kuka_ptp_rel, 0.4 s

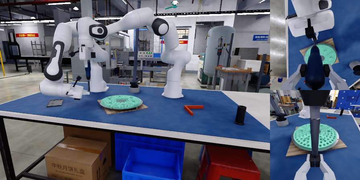R joints -10 38 7 117 55 91 23, 494 -209 103, -46 87 -17, 88 47 0, 2. L joints 26 35 36 81 -21 70 -11, 489 -202 289, 0 0 -100, -97 -25 0, 36. Camera 1406 326 380, -95 -21 -24, -22 97 1

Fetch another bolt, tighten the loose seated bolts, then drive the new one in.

R: GRIP(0.0)
L: PTP_REL {A1 0.84, A2 -0.42, A3 -1.09, A4 -0.29, A5 0.90, A6 0.33, A7 6.27}
L: GRIP(26.6)
